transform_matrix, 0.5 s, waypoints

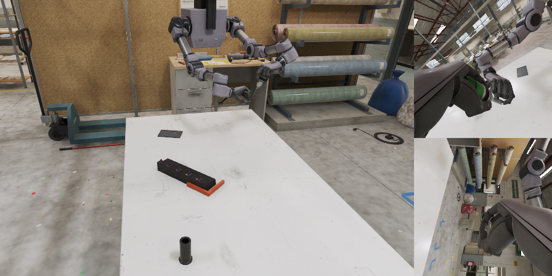R 643 -6 254, 55 66 -51, -65 72 24, 0, tips 15 40 108, 21 51 110, 5 44 67, -12 41 59, -27 39 53. L 647 50 379, -5 -38 -92, 8 92 -38, 28, tips 14 -25 124, 22 -68 125, 5 -68 125, -12 -43 56, -28 -40 51. Base. Camera 1965 -1000 831, -79 42 -45, 46 89 2
right matrix: -0.522 -0.652 0.550 0.643 -0.202 0.721 0.663 -0.006 -0.829 0.235 -0.508 0.254; gripper: 0.000; thumb: 0.015 0.040 0.108; index: 0.021 0.051 0.110; middle: 0.005 0.044 0.067; ring: -0.012 0.041 0.059; little: -0.027 0.039 0.053
left matrix: -0.996 0.079 -0.050 0.647 0.092 0.920 -0.381 0.050 0.016 -0.384 -0.923 0.379; gripper: 0.028; thumb: 0.014 -0.025 0.124; index: 0.022 -0.068 0.125; middle: 0.005 -0.068 0.125; ring: -0.012 -0.043 0.056; little: -0.028 -0.040 0.051
base: 0.000 0.000 0.000

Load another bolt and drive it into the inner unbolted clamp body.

right matrix: -0.522 -0.652 0.550 0.646 -0.202 0.721 0.663 -0.005 -0.829 0.235 -0.508 0.262; thumb: 0.017 0.044 0.107; index: 0.021 0.046 0.107; ring: -0.011 0.042 0.060; little: -0.027 0.039 0.054
left matrix: -0.996 0.079 -0.049 0.647 0.092 0.920 -0.381 0.050 0.015 -0.383 -0.923 0.380; gripper: 0.013; thumb: 0.017 -0.057 0.113; index: 0.022 -0.050 0.119; middle: 0.004 -0.050 0.117; ring: -0.012 -0.042 0.056; little: -0.027 -0.040 0.051
